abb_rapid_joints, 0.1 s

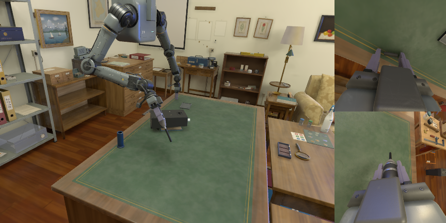R joints -31 20 1 116 14 -46 -18, 390 -406 276, 64 -30 -71, 15 -86 49, 37. L joints -3 39 20 11 -40 -18 14, 88 655 20, 1 0 -100, 38 -92 0, 52. Torso joints 694. Base. Camera 789 -1315 750, -34 85 -40, 92 39 5
T_ROB_R: MoveAbsJ [-31.0,19.8,1.3,115.8,13.9,-46.5,-17.9], vmax, fine, tool0;
T_ROB_R: g_MoveTo 36.8;
T_ROB_L: MoveAbsJ [-3.1,38.9,20.2,10.6,-39.7,-17.7,13.5], vmax, fine, tool0;
T_ROB_L: g_MoveTo 52.4;
Set_torso [694.4];
Set_base [0.0,0.0,0.0];

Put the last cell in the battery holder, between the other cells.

T_ROB_R: MoveAbsJ [-31.0,19.8,1.3,115.9,13.9,-46.5,-17.9], vmax, fine, tool0;
T_ROB_R: g_MoveTo 27.3;
T_ROB_L: MoveAbsJ [-3.3,38.9,19.7,11.1,-39.8,-17.9,14.3], vmax, fine, tool0;
T_ROB_L: g_MoveTo 12.4;
Set_base [-0.1,0.2,0.0];
